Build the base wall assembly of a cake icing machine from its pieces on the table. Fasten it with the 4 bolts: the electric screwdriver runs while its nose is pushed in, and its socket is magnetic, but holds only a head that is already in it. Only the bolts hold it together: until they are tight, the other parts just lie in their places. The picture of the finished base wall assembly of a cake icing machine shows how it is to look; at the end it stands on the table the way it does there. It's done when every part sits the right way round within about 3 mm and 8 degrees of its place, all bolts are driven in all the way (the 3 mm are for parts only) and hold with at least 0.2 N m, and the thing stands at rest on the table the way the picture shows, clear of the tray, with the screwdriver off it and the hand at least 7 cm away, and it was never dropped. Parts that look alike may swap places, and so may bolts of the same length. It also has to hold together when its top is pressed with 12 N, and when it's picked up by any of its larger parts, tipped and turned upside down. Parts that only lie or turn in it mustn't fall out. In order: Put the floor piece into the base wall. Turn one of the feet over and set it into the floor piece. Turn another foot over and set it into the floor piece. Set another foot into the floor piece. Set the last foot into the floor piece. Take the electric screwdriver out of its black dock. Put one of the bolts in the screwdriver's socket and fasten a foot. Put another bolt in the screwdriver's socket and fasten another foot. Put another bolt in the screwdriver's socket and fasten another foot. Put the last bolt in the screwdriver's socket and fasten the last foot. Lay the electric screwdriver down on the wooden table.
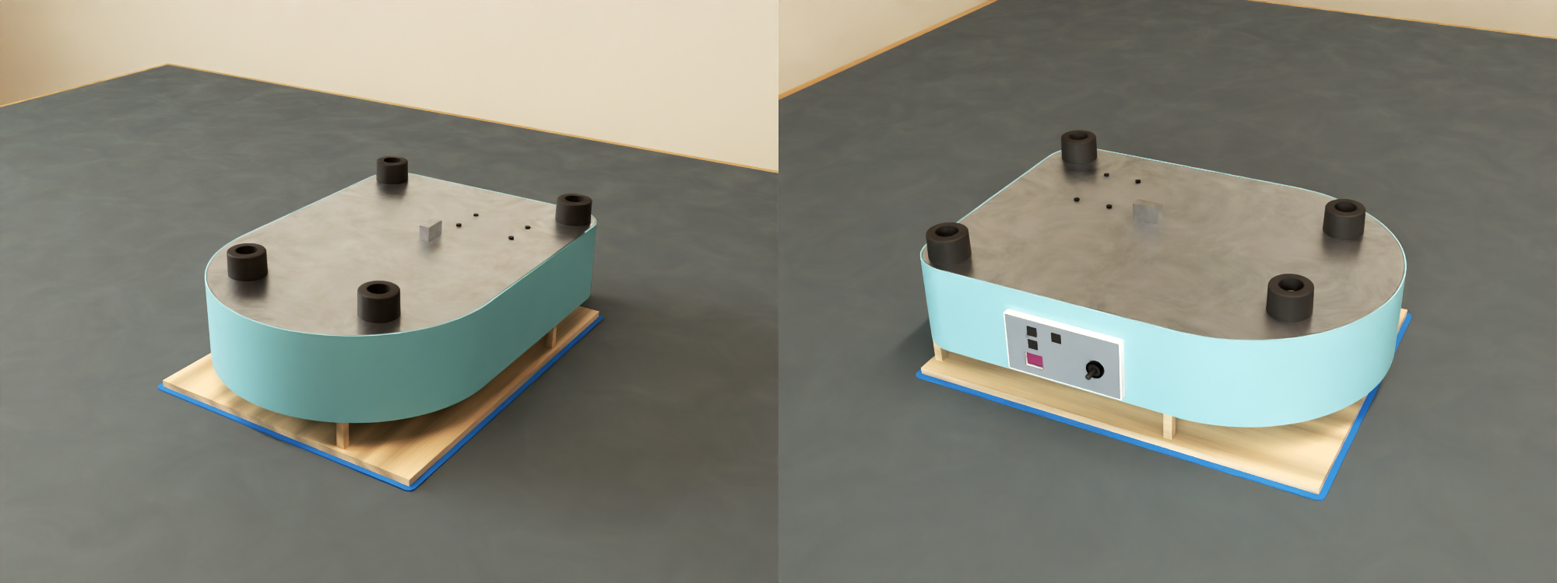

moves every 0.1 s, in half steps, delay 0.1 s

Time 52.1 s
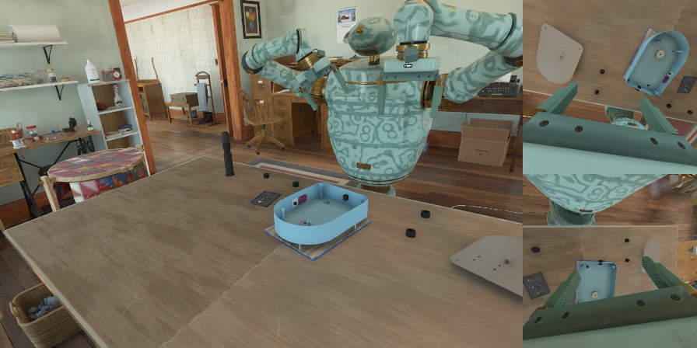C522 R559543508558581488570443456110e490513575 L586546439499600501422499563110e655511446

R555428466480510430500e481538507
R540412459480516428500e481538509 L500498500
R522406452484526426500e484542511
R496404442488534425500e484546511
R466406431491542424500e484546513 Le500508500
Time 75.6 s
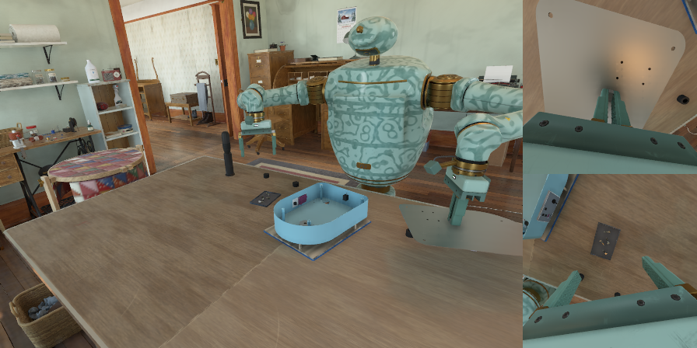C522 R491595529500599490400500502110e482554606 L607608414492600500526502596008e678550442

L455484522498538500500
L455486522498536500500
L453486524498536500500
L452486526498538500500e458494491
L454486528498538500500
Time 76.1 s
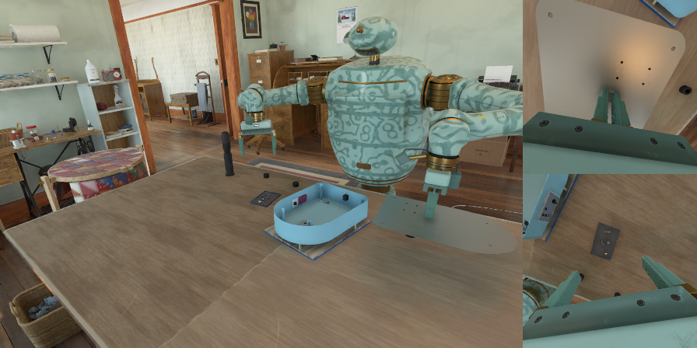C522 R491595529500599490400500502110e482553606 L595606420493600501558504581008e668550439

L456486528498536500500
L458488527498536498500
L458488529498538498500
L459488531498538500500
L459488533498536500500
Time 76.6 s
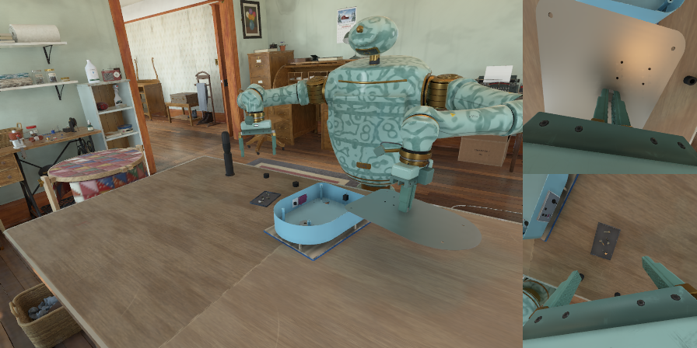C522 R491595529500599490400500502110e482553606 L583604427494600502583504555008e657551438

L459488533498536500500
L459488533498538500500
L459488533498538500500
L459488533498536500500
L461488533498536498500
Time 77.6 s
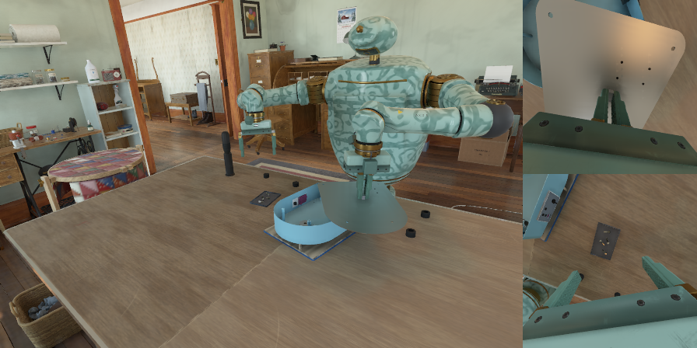C522 R491595529500599490400500502110e482553606 L561602445497600502599503488008e634553440

L464490540498538500500
L466492542498536500500
L469494544498536500500
L469494544498538500500
L470494541498538498500
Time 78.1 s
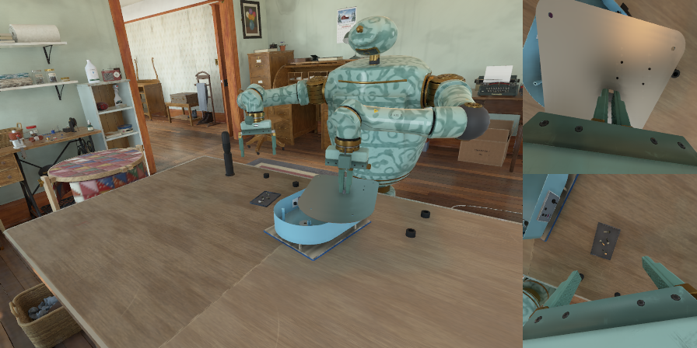C522 R491595529500599490400500502110e482553606 L551602455498600501589502454008e623554444

L470496539498536498500
L470498541500536500500
L472504539500534500500
L475514533498528500500
L485528521498516500500
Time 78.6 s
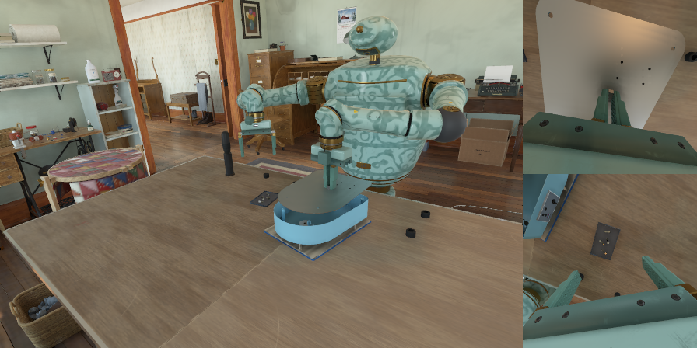C522 R491595529500599490400500502110e482553606 L543604466500600500568500427008e614557449

L498536511500506502500
L504534501
L504526501500500500500
L502514502
hold
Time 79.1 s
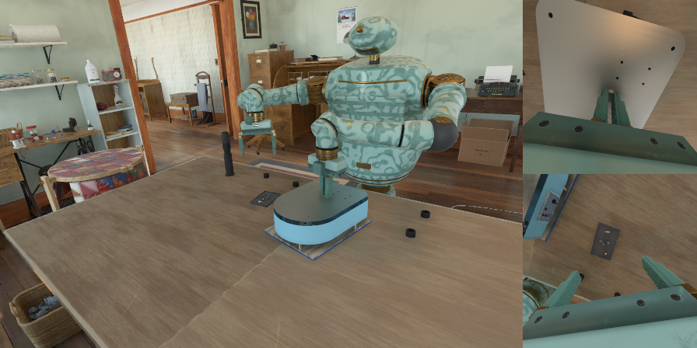C522 R491595529500599490400500502110e482553606 L542613467499600500564501423008e614563450

hold
hold
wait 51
L502496500
L502500500498502500500
L502502500
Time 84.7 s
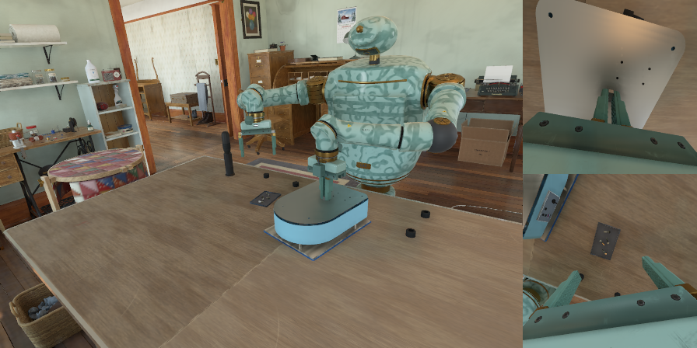C522 R491595529500599490400500502110e482553606 L542614467500600500564500423008e614564450

L502502502
L502500502
L500500500
L500500500
L500502500
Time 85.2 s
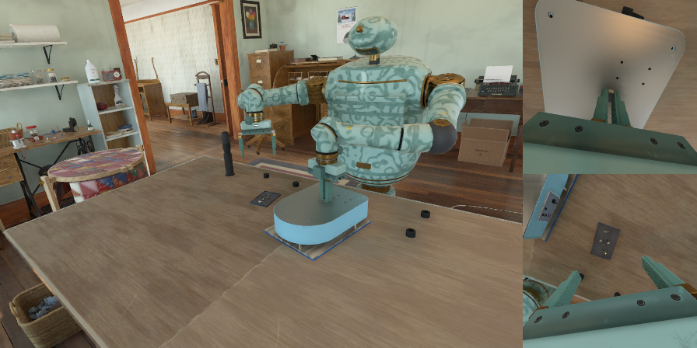C522 R491595529500599489400500502110e482553606 L542615467500600499564500423008e614565451

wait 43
L500502500500498500500
L500500500500496500500
hold
L500502500
L500500500
hold
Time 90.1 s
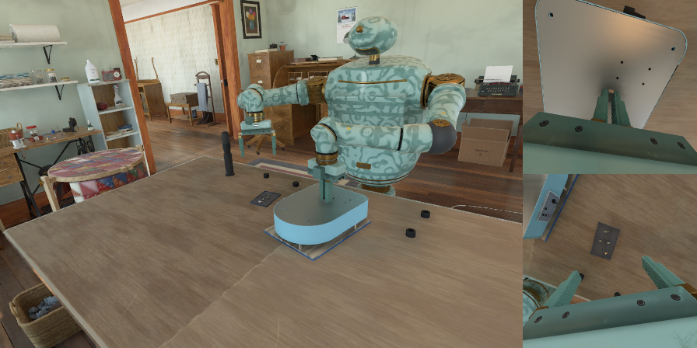C522 R491595529500599489400500502110e482553606 L542616467500600499565499424008e613565451

hold
hold
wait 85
R500500502500502500460 L500506500500498500522
R502508510500508498460 L500504500
R502516522502516498460 L500498502
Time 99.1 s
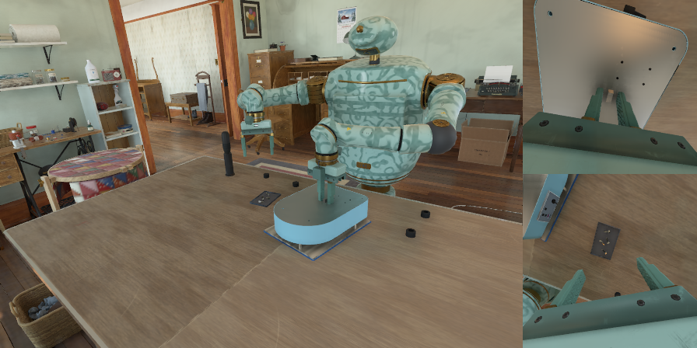C522 R491596530500599489400501504070e483553607 L542616467500600499565499424029e613565451

R504526534504526497476 L502490500
R505532540504534497500 L502476500
R503534544504538497500 L500456502
R502534546506538497500 L500440502
R504534546505538495500 L500446500
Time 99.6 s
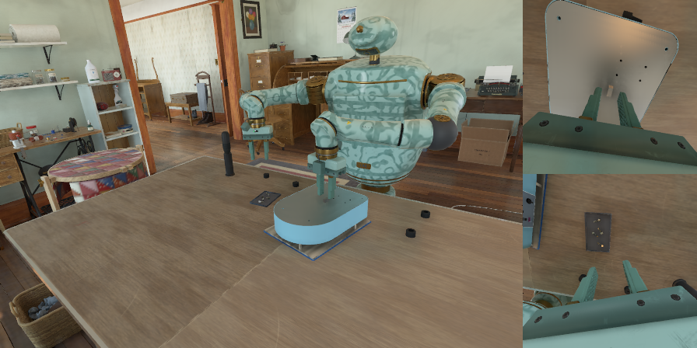C522 R491604540500600493406503534046e485554617 L542608467500600499565499424030e613560450

R506532546503538495500 L500462500
R506530546503538495500 L500482502
R506528546506536497500
R508530545506536497500
R508530547505536495500
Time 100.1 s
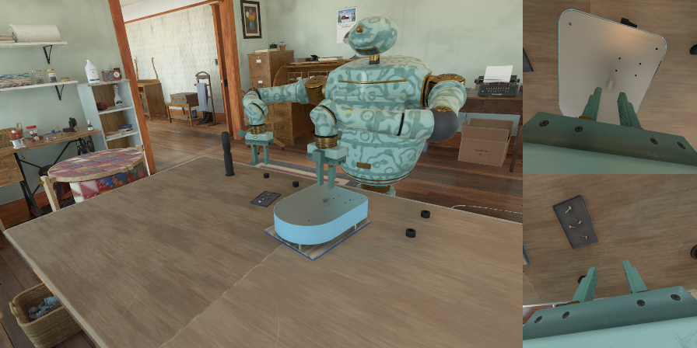C522 R493613552502600497423504564046e489552627 L542603467500600499565499424030e613556449

R506526548503538495500 L502498500
R506524548504538497500
R508522547506538497500
R508522547505536495500
R506520548503536495500
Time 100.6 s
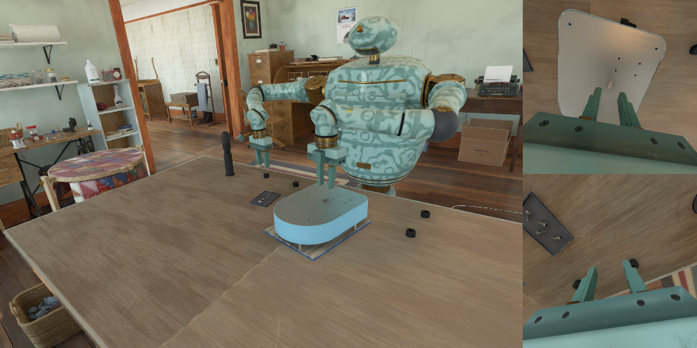C522 R494620564505600499450503586046e494548636 L542603467500600499565499424030e613556449

R506520546504538497500
R508518545506538497500
R508518545505536495500
R507528539503530495500
R505540532502524498500
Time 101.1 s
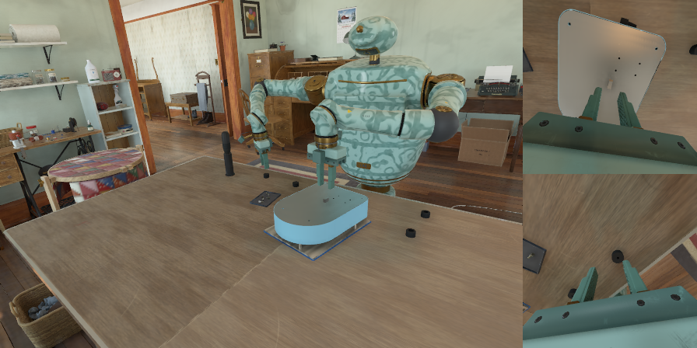C522 R495626576509600501480501598046e499543643 L542603467500600499565499424030e613556449

R505542517502514500500
R503534506
R500520500
hold
R502500502
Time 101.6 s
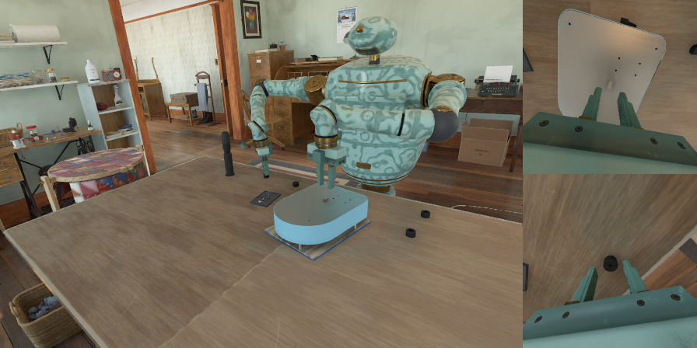C522 R496633578509600501486500599046e499544642 L542603467500600499565499424030e613556449

hold
hold
hold
hold
hold
hold
hold
hold
hold
R500500500
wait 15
R500508502
R500518502
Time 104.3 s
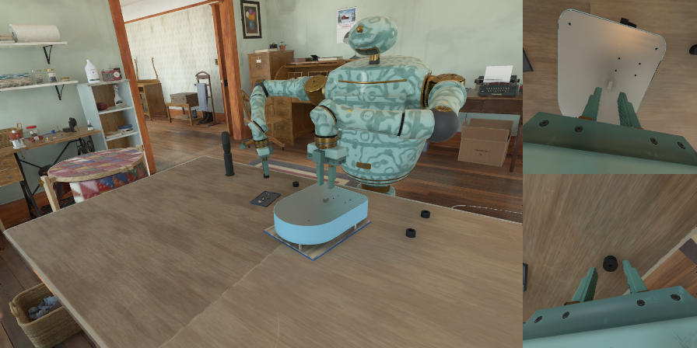C522 R496633578509600501486500599046e499544642 L542603467500600499565499424030e613556449

R500522502
R498520502
hold
R500504500
hold
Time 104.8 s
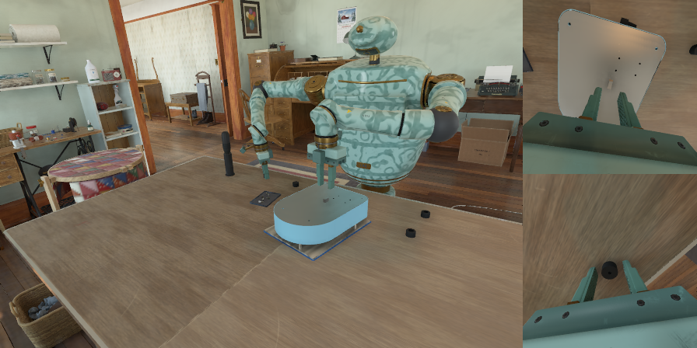C522 R495638579509600501486500599046e497546641 L542603467500600499565499424030e613556449

R502500502500500500460
R500498502500500500460
R500498502500500500474
R500498500
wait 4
R500492500
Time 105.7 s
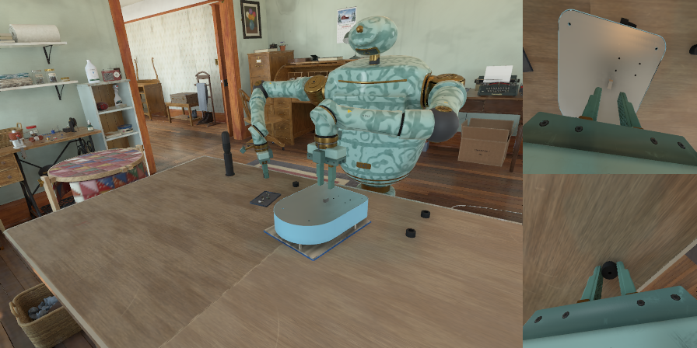C522 R496638579509600501486500599026e498546641 L542603467500600499565499424030e613556449

R500480500
R500472500
R500470500
R500476500
hold
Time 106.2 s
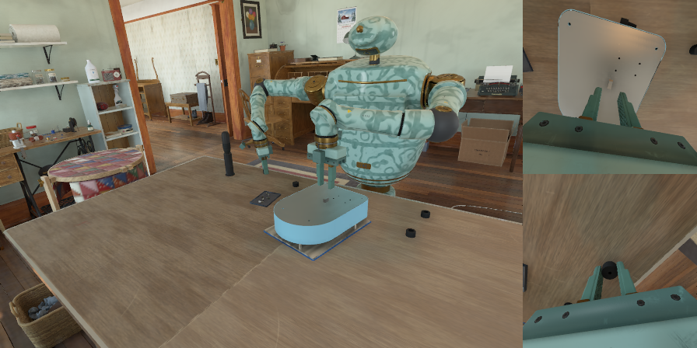C522 R495632579509600501486500599026e499543643 L542603467500600499565499424030e613556449

hold
hold
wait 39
R502490500 L500496500502500502516
R502478502 L500492500507498507500
R508460488499502496500 L502488498512494514500
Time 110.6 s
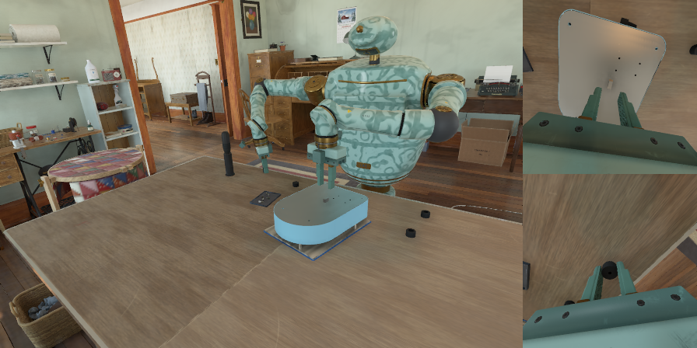C522 R495630579509600501486500599026e500542643 L542602467499600501565501424046e614557449

R518446464498506488500 L501486496518492521500
R529442440497512480500 L501484494522492525500
R536450421495518472500 L501482494524492524500
R541456408493520469500 L501482494522492525500
R543460404490520467500 L501482494522490525500
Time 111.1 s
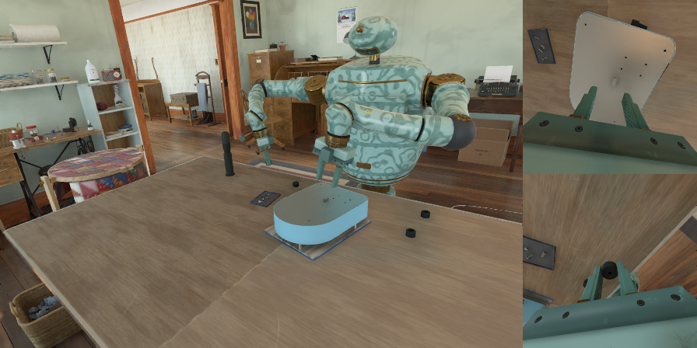C522 R502618565524597496497505600026e494547636 L542598466479596518568527432046e625563444

R543460406490520467500 L501480496524490524500
R541460406491520469500e470526442 L501480494524492524500
R541458406491520469500 L499480494522492525500
R539456406491520469500 L501480494522492525500
R537458407492520467500 L501478494522492525500
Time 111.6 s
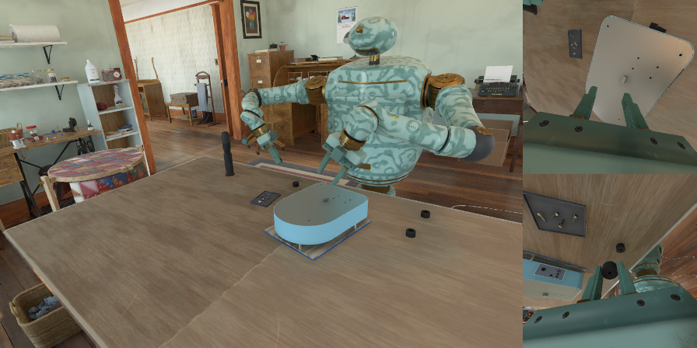C522 R513607540549585483517510598026e487555621 L542593464457583534564555446046e636572443

R535460405490520467500 L503478493522490525500
R533460403491522469500 L501478494524490524500
R533458405491522469500 L501478494524492524500
R531458406491520469500 L501476494522492525500
R531456404490520467500 L503476493522492525500
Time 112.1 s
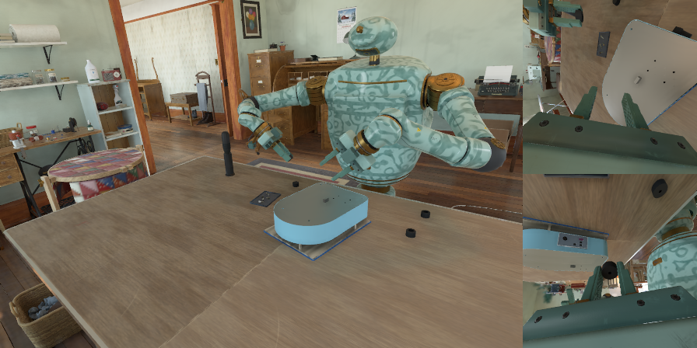C522 R522596515567567467538508592026e483562604 L543588462437563545552578465046e646581446

R531454404491522469500e498518441 L505476491522492525500
R533454405491522469500 L503478491522490525500
R533454405491522469500 L503476493524490524500
R530456402490522467500 L505476493524492524500
R528458400491522469500 L507476491523492527500
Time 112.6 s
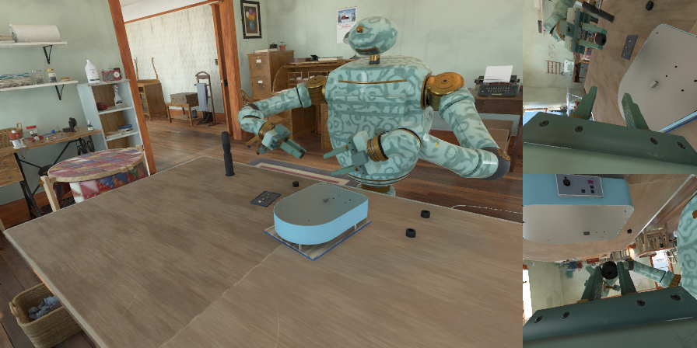C522 R530584489575543450555501584026e484568587 L544582459422537550535593487046e652589451

R526456400491522469500 L507478491523490527500
R524456403491522469500e518520436 L505478493522490525500
R523460407491522471500 L503476493522492525500
R517468422494518477500 L505476491522492525500
R512478447495514483500 L506478489524492524500
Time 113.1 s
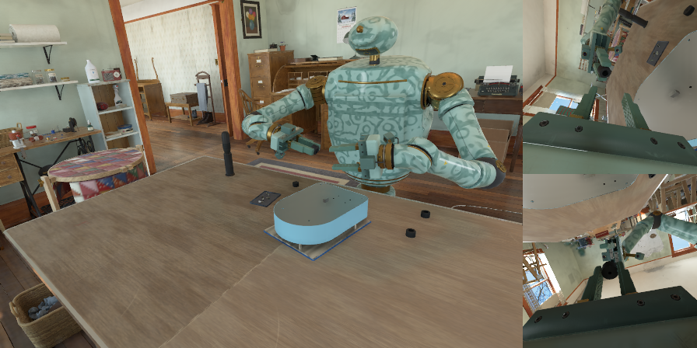C522 R537573464574518435567489573026e489573570 L545576457413508548513599508046e655599459

R505486471496510490500 L501478494522492523500
L490478500520492521500
L483482505513494516500
L477490510
L482494511
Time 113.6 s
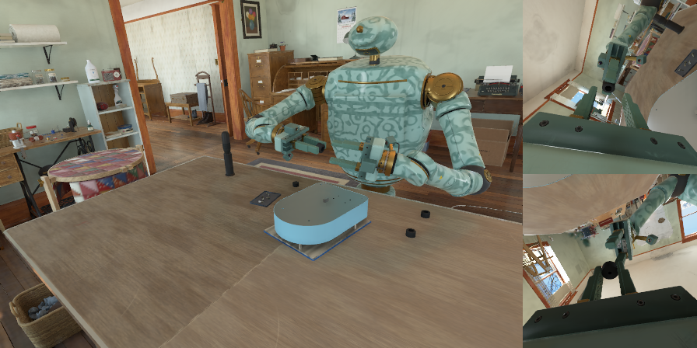C522 R538570458571512430571486569026e490574568 L544571456410486542496597524046e652606465

hold
hold
hold
L500498500
hold
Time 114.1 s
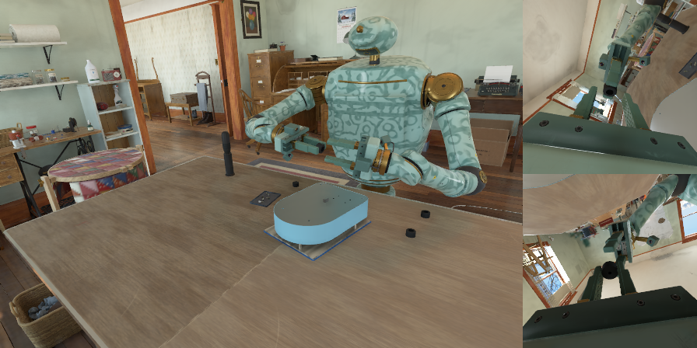C522 R538571458571513430571486569026e490574568 L541571457410485542495597525046e650606466

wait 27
L498500502
L487498506
L479496510502500500500
L476494512
L479494510
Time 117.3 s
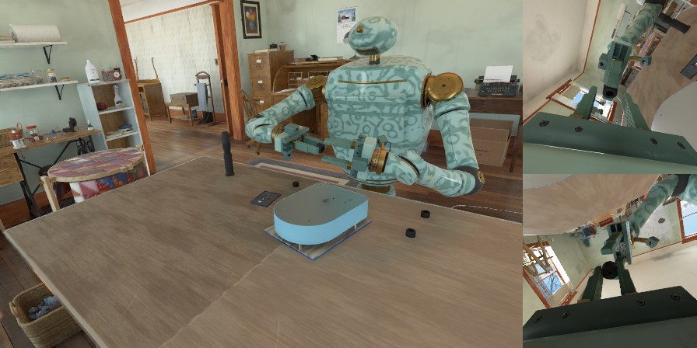C522 R538571458571513430571486569026e490574568 L538570458410485542495597526046e647606466

hold
L498500502
L502500502500500500460
L500500502500500500460
L500498502500500500466
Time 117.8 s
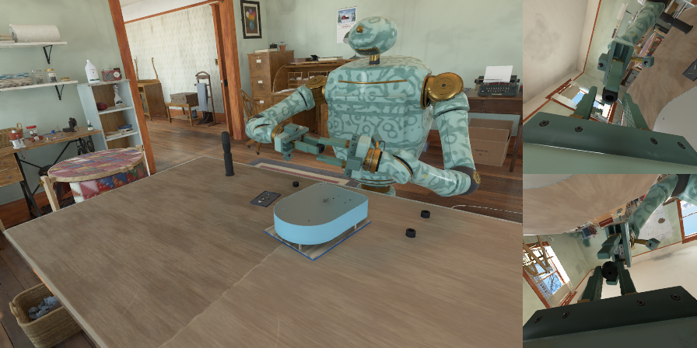C522 R538571458571513430571486569026e490574568 L536570459410485542495597526034e645606466

hold
hold
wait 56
R500500500500500500518
hold
hold
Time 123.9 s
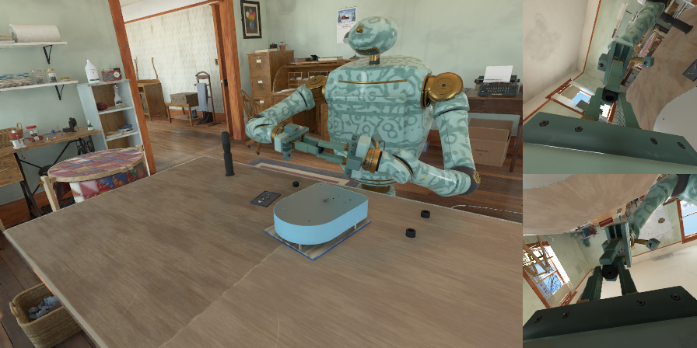C522 R538571458571513431571486569041e490574568 L536570459410485542495597526026e646606466

hold
R502498502
hold
R499498504
R490496512
R478494524500500500505 L504500499
R462494539504502499500 L513502496
R453496544510504498497 L523504494498500498500
